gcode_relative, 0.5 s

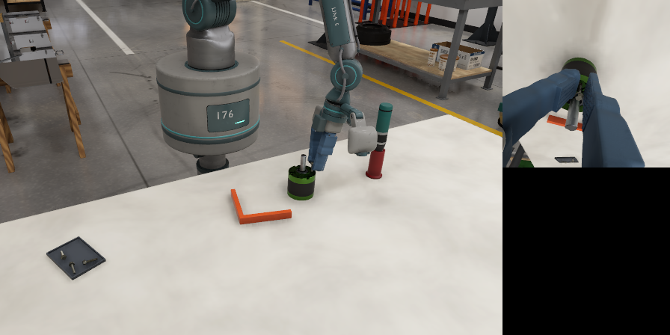R 498 103 83, 0 -24 -97, 99 -13 3, 10. Base. Camera 1274 -501 635, -77 40 -50, 46 89 1

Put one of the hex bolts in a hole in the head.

G91 G1 X-0.5 Y0.5 Z-1.9 A-0.1 B0.1 C0.0 S7.4
